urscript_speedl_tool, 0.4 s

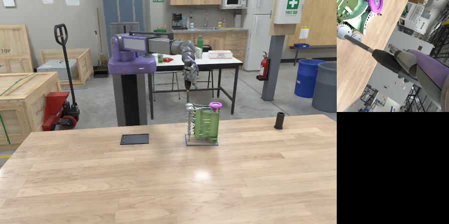R 59 320 1042, -63 41 -66, 75 13 -64, 0, tips 65 96 79, 21 45 89, 5 38 84, -11 34 79, -28 41 74. Base. Camera 659, -1 42 91, 100 1 0

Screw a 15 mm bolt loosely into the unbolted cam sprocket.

speedl(in_tool([0.003, -0.012, -0.021, -0.02, -0.15, 0.09]), a=5)
rq_move(255)
set_thumb([0.000, 0.000, 0.000])
set_index([0.000, 0.000, 0.000])
set_middle([0.000, 0.000, 0.000])
set_ring([0.000, 0.000, 0.000])
set_little([0.000, 0.000, 0.000])
set_base([0.000, 0.000, 0.000])
